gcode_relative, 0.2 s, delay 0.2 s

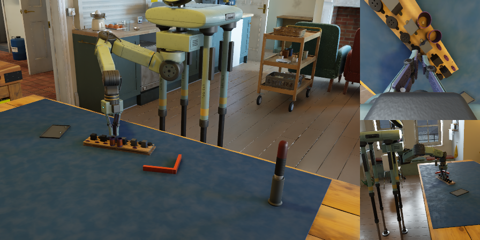R 634 -45 56, 7 5 -100, 92 -38 4, 9. Base. Camera 1727 980 707, -79 -49 -37, -53 85 2

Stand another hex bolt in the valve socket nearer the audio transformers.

G91 G1 X1.1 Y-0.2 Z11.7 A0.0 B0.0 C0.2 S9.3
